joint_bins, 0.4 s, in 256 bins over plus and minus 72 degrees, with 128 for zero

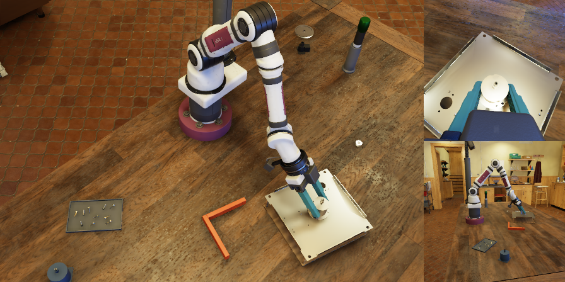R joints 11 34 124 126 22 -157, 465 -31 839, 59 13 -79, 21 -98 0, 40. Camera 673 -657 1880, -42 44 -79, 70 71 2

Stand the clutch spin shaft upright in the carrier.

128 130 128 132 130 123 0
